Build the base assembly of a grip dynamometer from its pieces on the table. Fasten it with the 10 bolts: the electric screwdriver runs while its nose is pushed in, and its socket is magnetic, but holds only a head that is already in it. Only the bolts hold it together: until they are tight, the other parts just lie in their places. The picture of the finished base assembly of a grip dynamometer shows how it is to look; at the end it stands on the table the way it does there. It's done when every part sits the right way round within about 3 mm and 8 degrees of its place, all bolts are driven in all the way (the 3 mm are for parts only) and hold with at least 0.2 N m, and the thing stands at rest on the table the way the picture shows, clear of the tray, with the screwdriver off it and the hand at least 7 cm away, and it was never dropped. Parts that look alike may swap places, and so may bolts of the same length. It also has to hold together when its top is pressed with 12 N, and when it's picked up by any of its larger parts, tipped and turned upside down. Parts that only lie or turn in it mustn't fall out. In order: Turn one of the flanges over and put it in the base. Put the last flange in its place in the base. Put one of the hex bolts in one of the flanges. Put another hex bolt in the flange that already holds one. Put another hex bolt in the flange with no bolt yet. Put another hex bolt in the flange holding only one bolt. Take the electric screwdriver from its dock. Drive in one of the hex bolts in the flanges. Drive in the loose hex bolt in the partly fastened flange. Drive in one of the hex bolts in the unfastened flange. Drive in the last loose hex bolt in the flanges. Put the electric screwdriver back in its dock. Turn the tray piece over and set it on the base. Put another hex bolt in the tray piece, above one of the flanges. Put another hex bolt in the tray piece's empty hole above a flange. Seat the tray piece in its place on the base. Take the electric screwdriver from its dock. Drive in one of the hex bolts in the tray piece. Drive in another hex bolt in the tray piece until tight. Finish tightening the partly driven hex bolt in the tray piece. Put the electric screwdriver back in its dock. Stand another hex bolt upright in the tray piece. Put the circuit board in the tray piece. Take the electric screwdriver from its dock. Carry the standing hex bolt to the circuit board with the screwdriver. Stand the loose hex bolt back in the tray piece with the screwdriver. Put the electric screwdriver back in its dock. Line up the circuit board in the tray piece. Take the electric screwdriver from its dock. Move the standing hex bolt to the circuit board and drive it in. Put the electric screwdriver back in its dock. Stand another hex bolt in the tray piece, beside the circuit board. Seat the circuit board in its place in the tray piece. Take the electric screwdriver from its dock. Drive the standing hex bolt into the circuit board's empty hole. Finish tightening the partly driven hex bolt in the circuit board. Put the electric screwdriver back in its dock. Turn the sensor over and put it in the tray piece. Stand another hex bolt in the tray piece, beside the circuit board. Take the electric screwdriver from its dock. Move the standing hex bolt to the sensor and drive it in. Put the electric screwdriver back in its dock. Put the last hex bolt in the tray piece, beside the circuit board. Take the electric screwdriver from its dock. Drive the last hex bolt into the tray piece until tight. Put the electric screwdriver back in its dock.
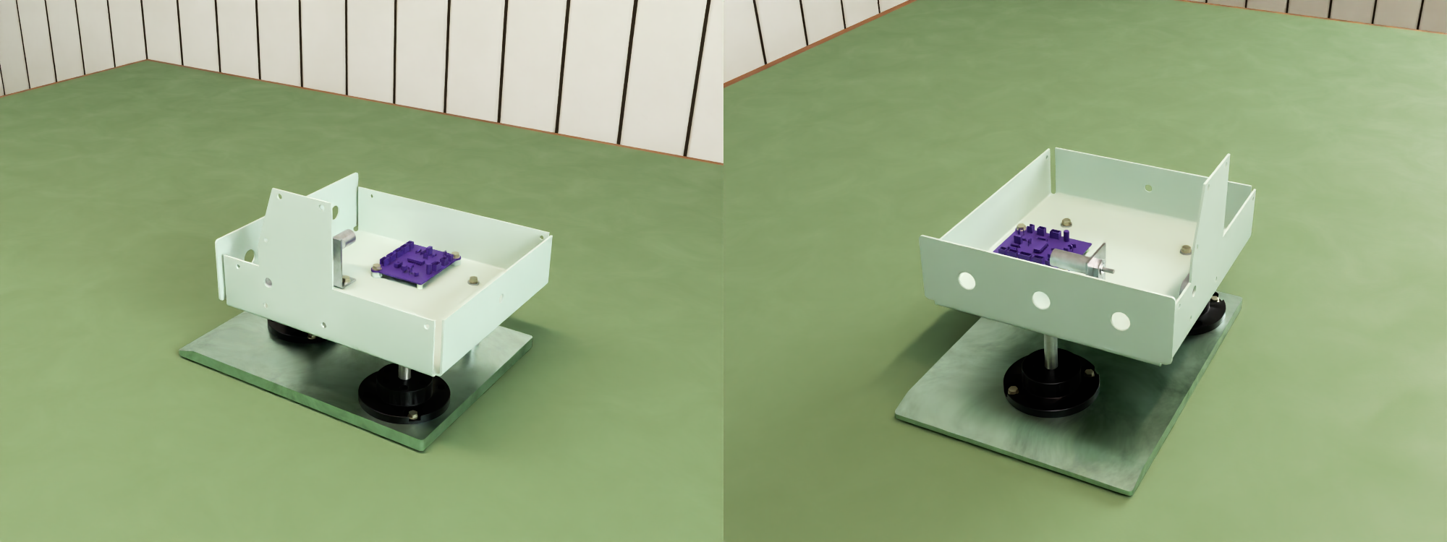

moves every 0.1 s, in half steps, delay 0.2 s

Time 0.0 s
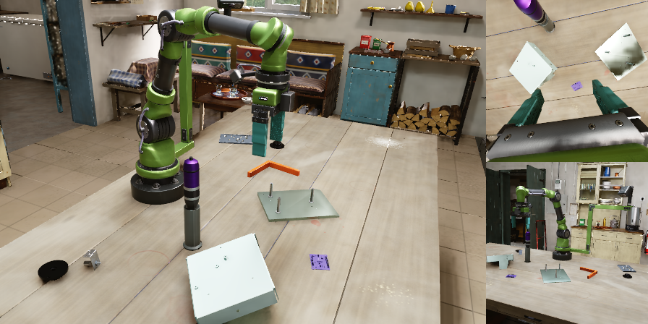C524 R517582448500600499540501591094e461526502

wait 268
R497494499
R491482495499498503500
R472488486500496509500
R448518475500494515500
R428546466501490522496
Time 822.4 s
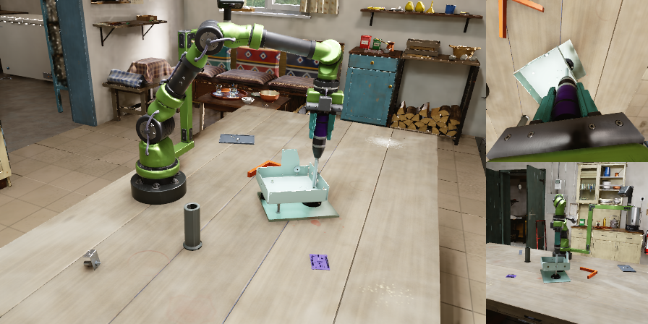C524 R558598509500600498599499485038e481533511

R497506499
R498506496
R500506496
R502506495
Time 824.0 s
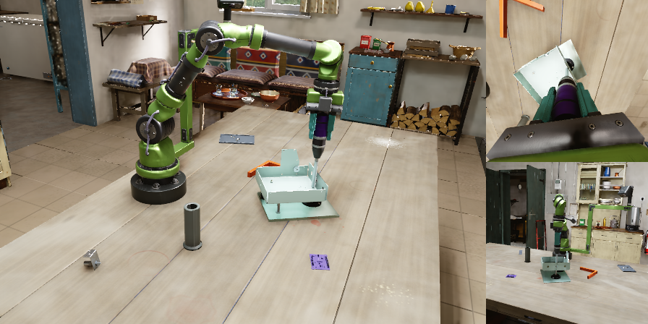C524 R558598509499600498599500485038e481533511

R502498499
hold
hold
R500498500
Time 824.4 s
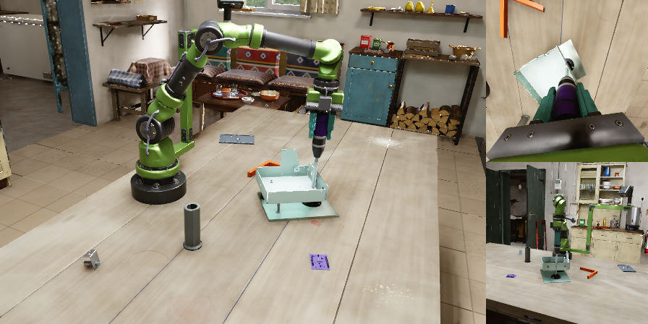C524 R558598509499600498599500485038e481533510

hold
hold
hold
hold
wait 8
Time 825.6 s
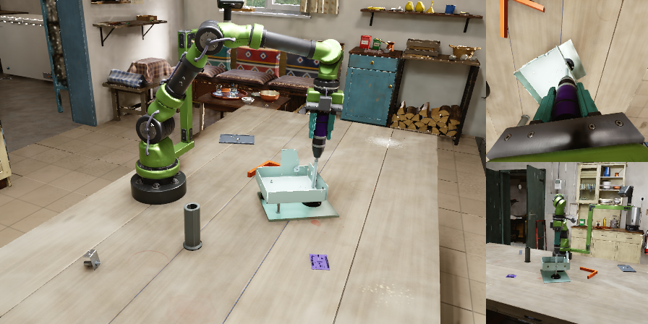C524 R558598509499600498599500485038e481533510

hold
hold
hold
hold
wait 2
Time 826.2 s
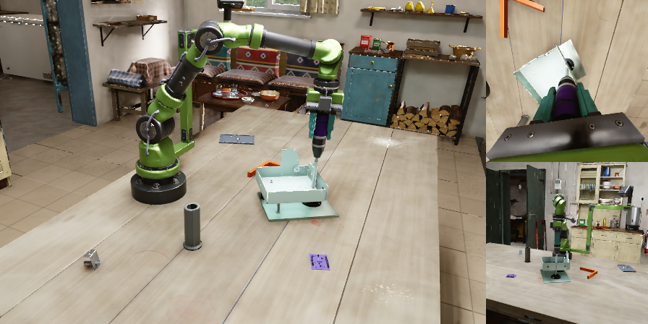C524 R558598509499600498599500485038e481533510

hold
hold
hold
hold
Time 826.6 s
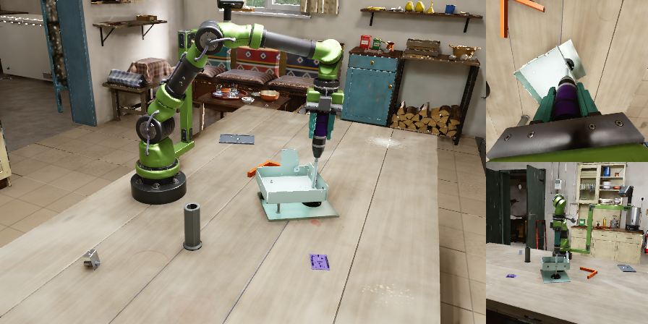C524 R558598509499600498599500485038e481533510

hold
hold
hold
hold
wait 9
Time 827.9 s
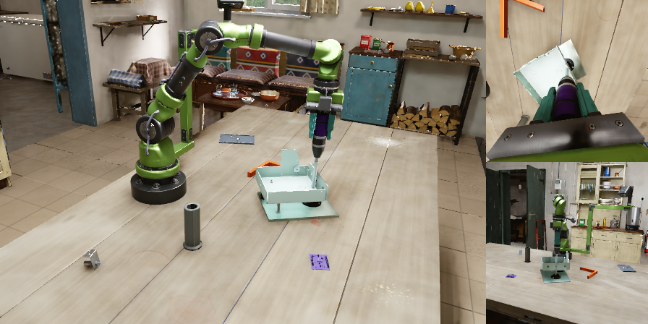C524 R558598509499600498599500485038e481533510

hold
hold
hold
hold
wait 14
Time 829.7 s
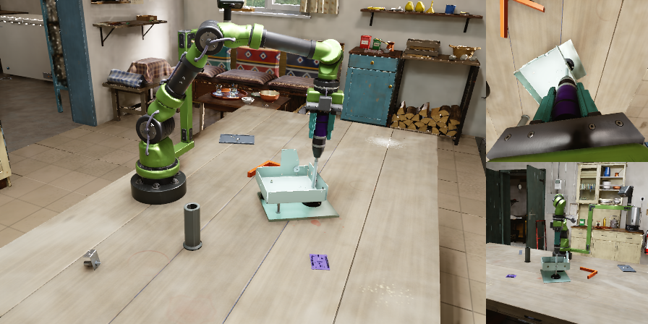C524 R558598509499600498599500485038e481533510

hold
hold
hold
hold
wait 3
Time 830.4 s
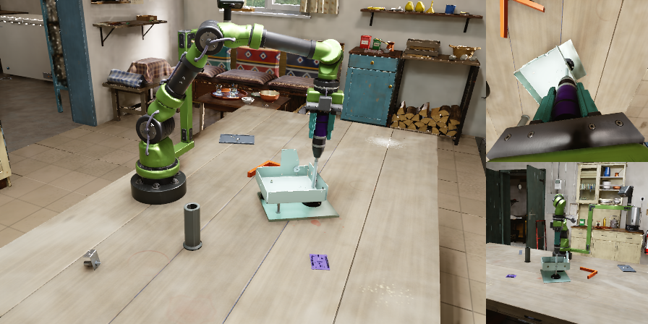C524 R558598509499600498599500485038e481533510

hold
hold
hold
hold
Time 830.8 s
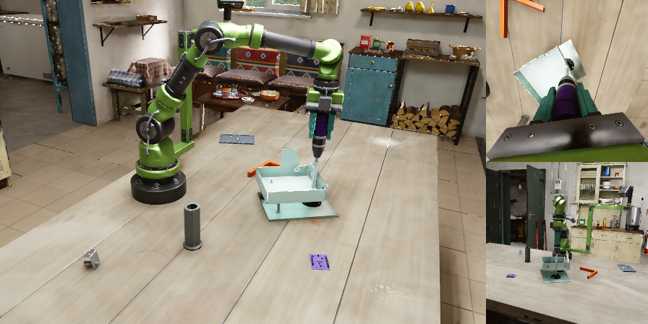C524 R558598509499600498599500485038e481533510

hold
hold
hold
hold
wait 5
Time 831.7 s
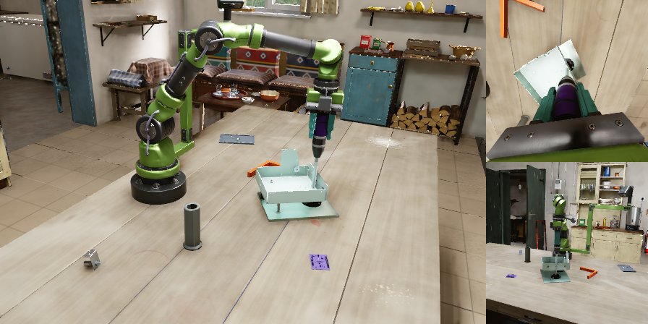C524 R558598509499600498599500485038e481533510

hold
hold
hold
hold
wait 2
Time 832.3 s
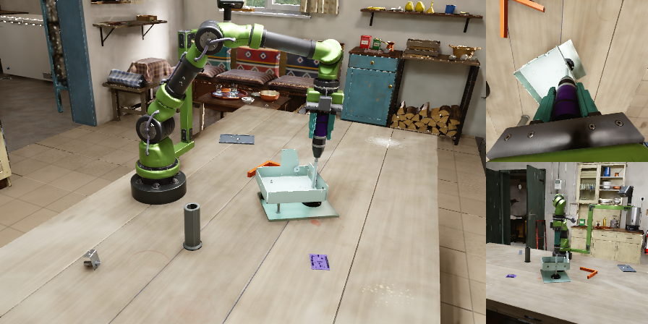C524 R558598509499600498599500485038e481533510

hold
hold
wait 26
R500492500
R500476500
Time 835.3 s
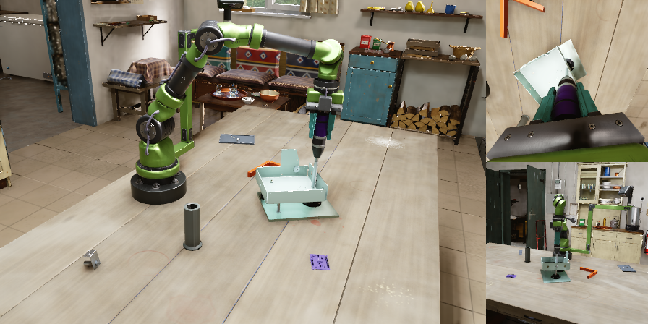C524 R558598509499600498599500485038e481533510

R492456501499500498500
R472448512497500499500
R452454525493500499500
R433478536491500500500
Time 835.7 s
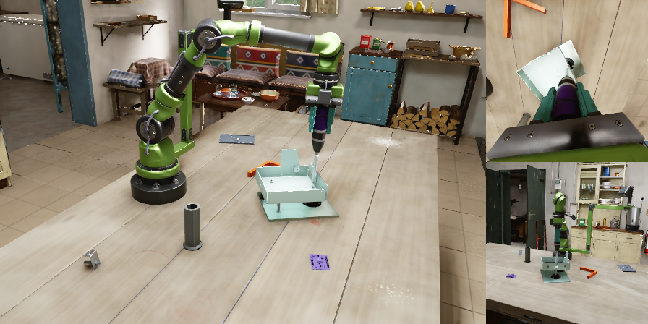C524 R554589510500600497599499485038e478531512

R417502540488500498500
R409512542488500498500
R410510539488500498500
R420510532489500500500
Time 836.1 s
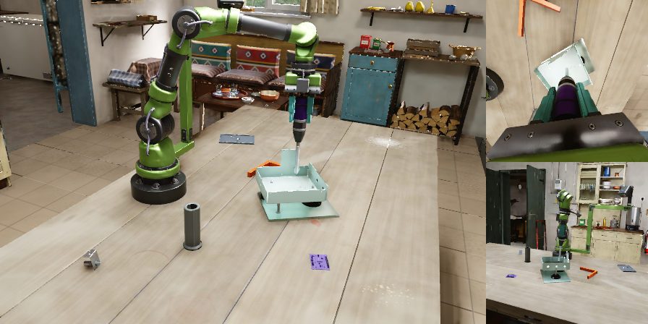C524 R539590517502599490599496486038e461523519

R438514523491500500500
R466522508
R489524500498500501500
R498514496
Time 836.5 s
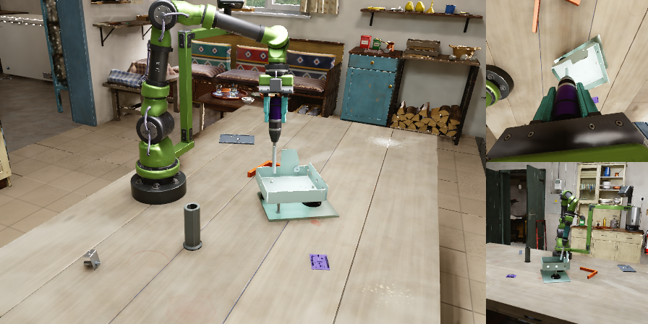C524 R526593522503599484599494486038e449521523

hold
R502498499
hold
hold
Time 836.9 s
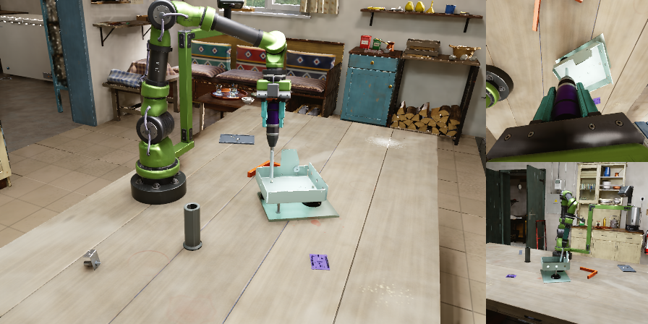C524 R526595522503599483599495486038e449521523

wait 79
R500502500
R500506500
R500508500
R500504500
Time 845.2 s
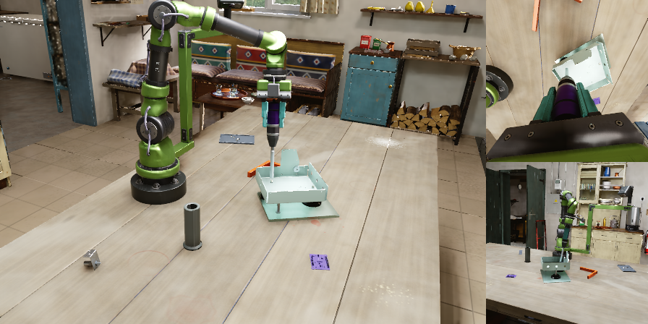C524 R526596522503599483599495486038e450521523

R500502500
hold
R501500497
hold
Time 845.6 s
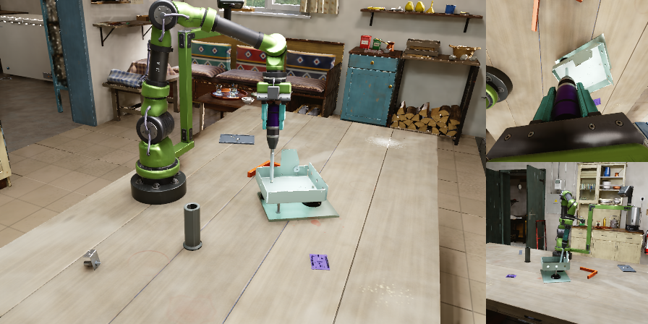C524 R526597522503599483599495486038e450521522

R500500496
hold
R500498496503500501500
R501498493504500500500
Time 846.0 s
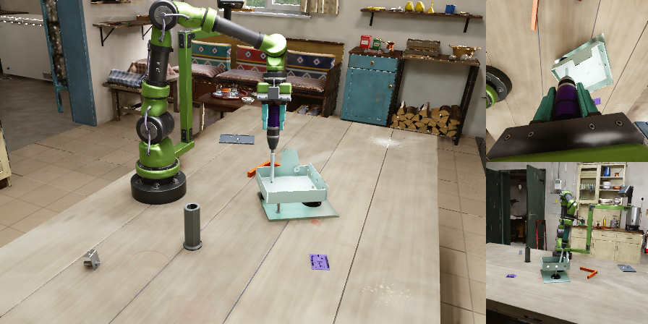C524 R526597521503599483599495486038e450521522

R503498488507500501500
R503498486509500500500
R503498486512500502500
R503498486512500502500
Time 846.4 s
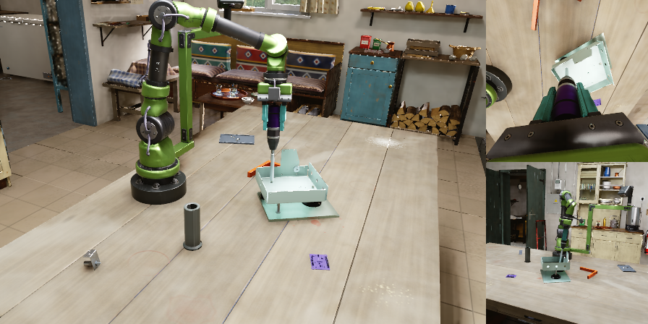C524 R527597519502599487599496486038e451521522

R502498484512500502500
R502498484512500502500
R502498490507500501500
hold
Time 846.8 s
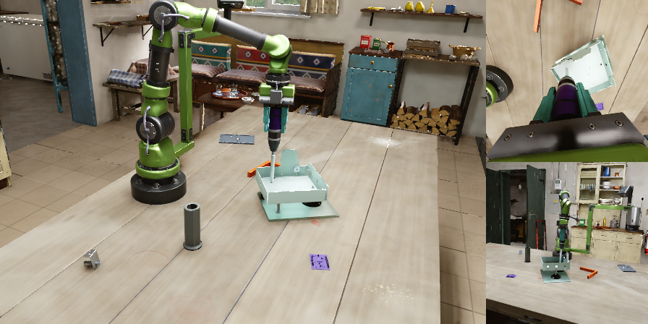C524 R527597516501600496599499486038e451521521

hold
hold
hold
hold
hold
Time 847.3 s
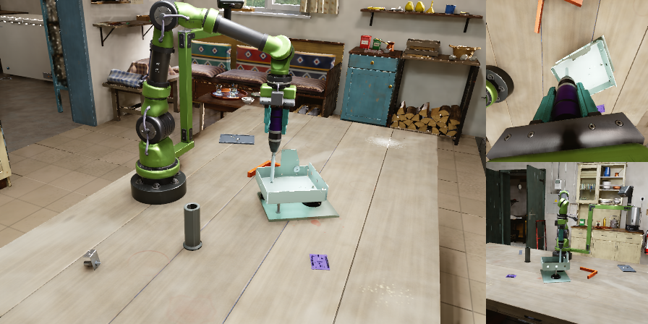C524 R527597515500600498599500486038e452522520

hold
hold
hold
hold
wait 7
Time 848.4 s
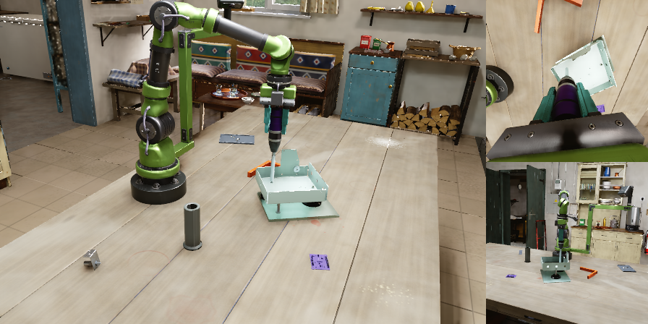C524 R527597515500600498599500486038e452521520

hold
hold
hold
hold
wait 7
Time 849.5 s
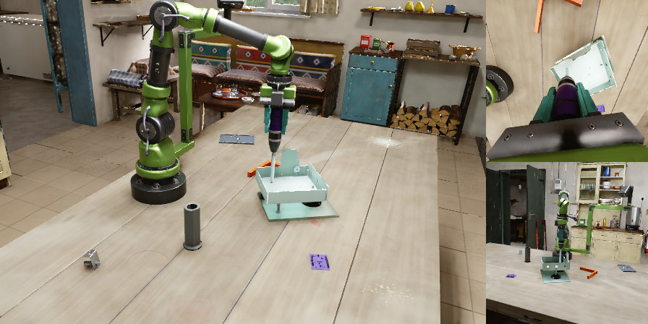C524 R527597515500600498599500486038e452521520

hold
hold
hold
hold
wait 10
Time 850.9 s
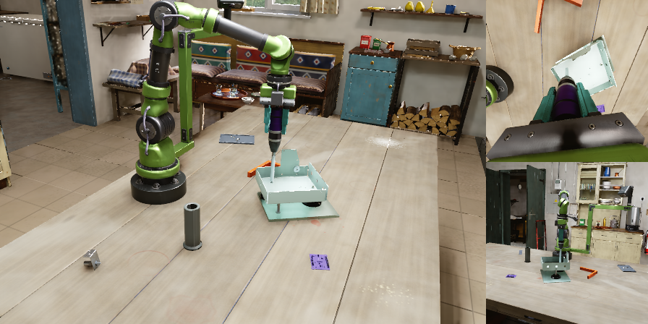C524 R527597515500600498599500486038e452521520

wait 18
R500502500
R500508500
R500512500
R500512500
R500512500
R501510497
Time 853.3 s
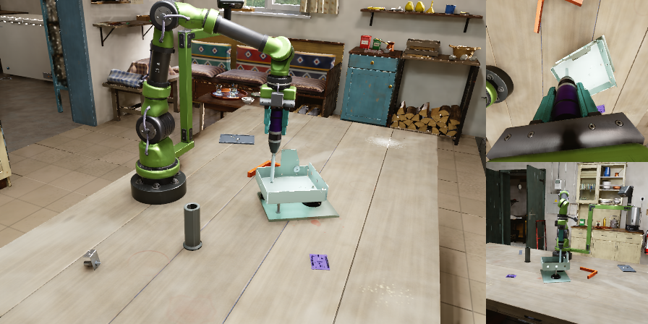C524 R527598515500600498599500486038e452522520

R502510499
hold
R501508502
R499508503
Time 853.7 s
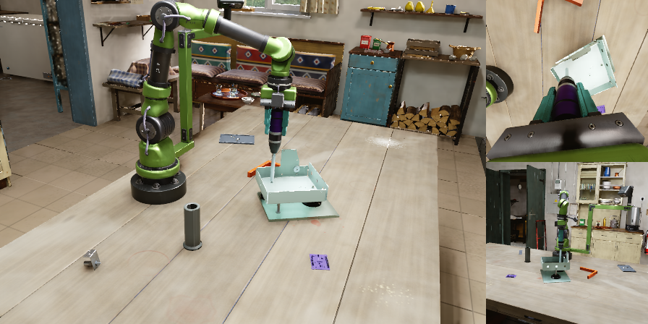C524 R528598515500600498599500486038e453522520

hold
R498510501
R496510500
R496508500
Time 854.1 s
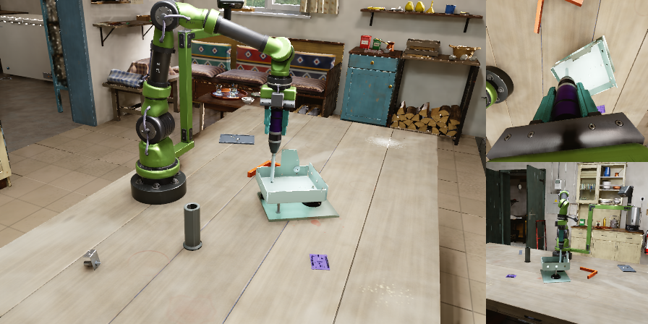C524 R528598516500600498599500486038e452522520

R497508497
R498508496
R498508496
R500510496
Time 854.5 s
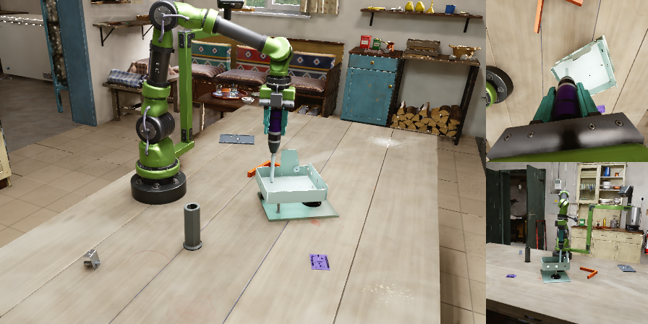C524 R527598515500600498599499486038e452521520

R501510497
R503508497
R502508499
R503508501500500500500
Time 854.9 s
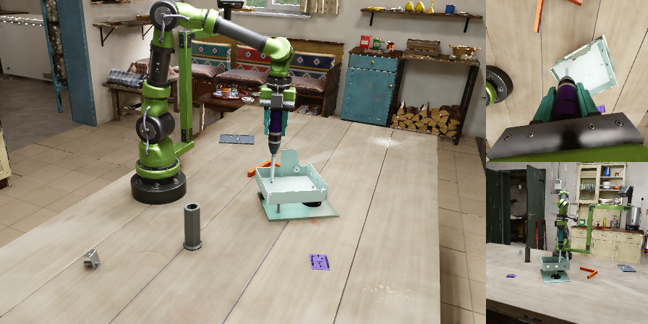C524 R527598515500600498599500486038e452522520

hold
R499508503
R499508503
hold
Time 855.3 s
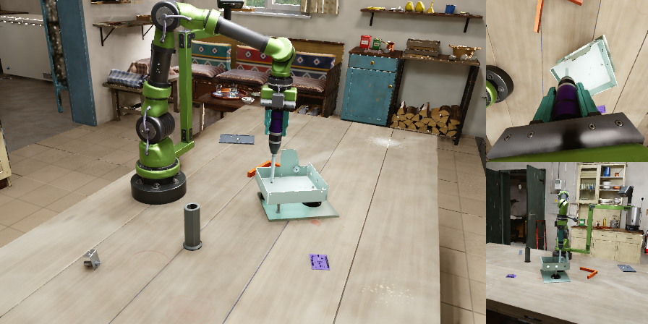C524 R528599515499600498599500486038e453522520

hold
hold
hold
hold
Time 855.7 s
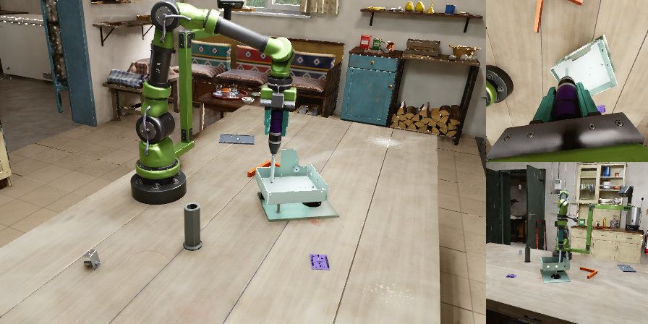C524 R528599515499600498599500486038e453522520

hold
hold
hold
R500508504
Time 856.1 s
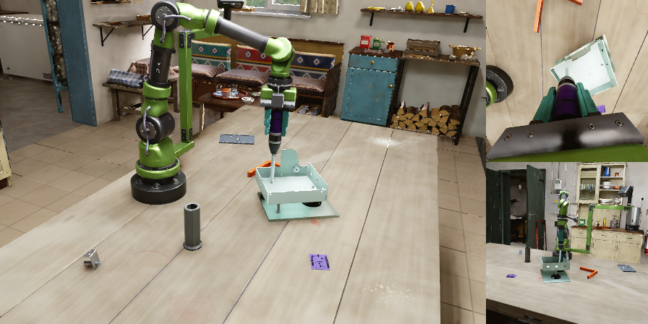C524 R528599515499600498599500486038e453522520

hold
hold
R497508503
R496508502
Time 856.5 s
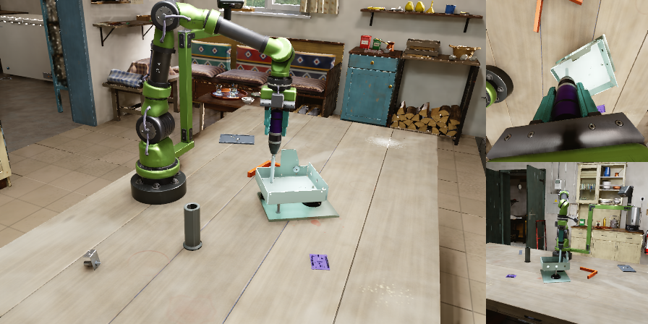C524 R528599515499600497599500485038e453522520

hold
R497508499
R499508498
R498508496
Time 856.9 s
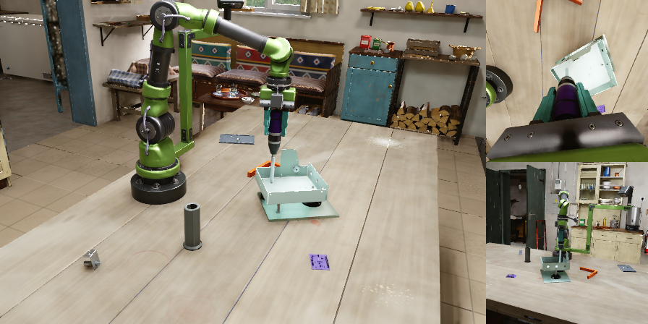C524 R527599515500600498599499486038e452522520

R501510497
R504510498
R504508500
hold
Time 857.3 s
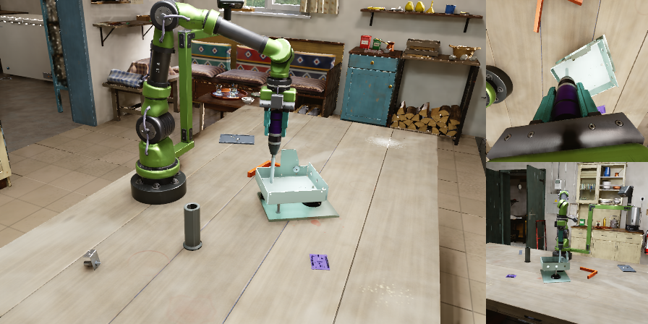C524 R528599515499600499599500485038e453522520

R503508503
R502508506
hold
R500508504
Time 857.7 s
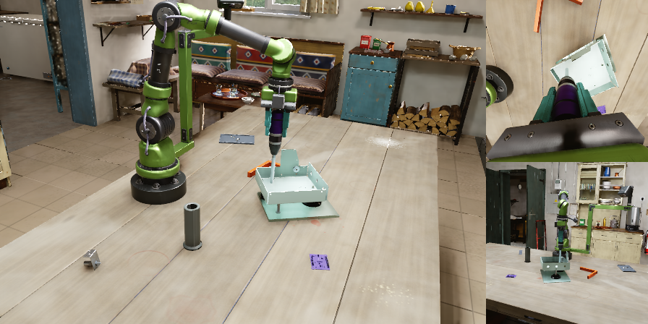C524 R528599515498600498599501485038e454522520

R497508503
hold
R498508501
hold
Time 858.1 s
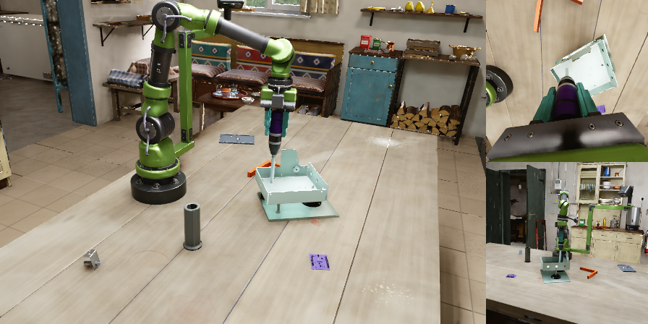C524 R528599515499600497599500487038e453522520

R500508500
hold
hold
R501510502
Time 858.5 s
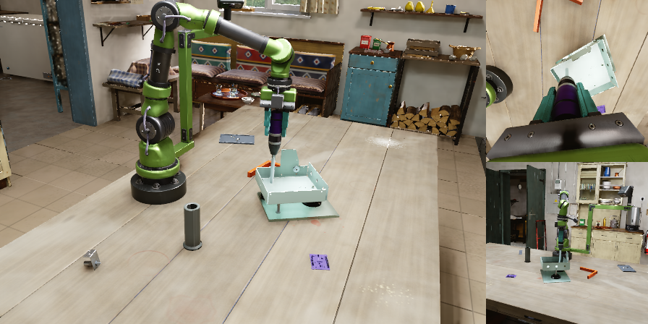C524 R528599515499600498599500485038e453522520

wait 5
R498508501
hold
hold
R501510502
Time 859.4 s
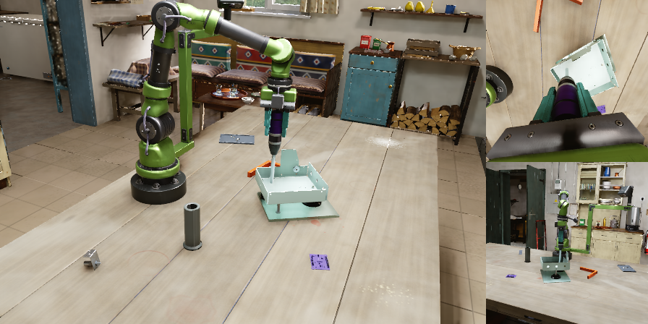C524 R527599515500600498599500485038e453522520

hold
hold
hold
hold
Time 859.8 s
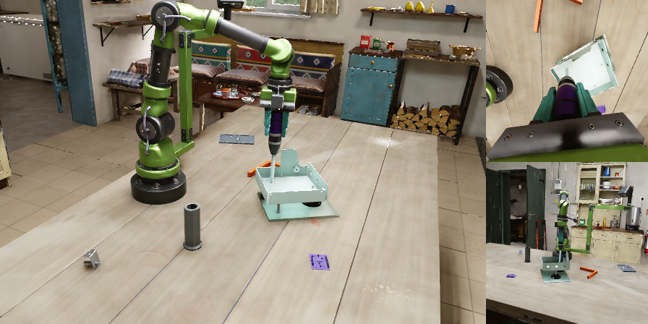C524 R528599515499600498599500485038e453522520

hold
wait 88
R501504502
R498488501
R506472498503500497500
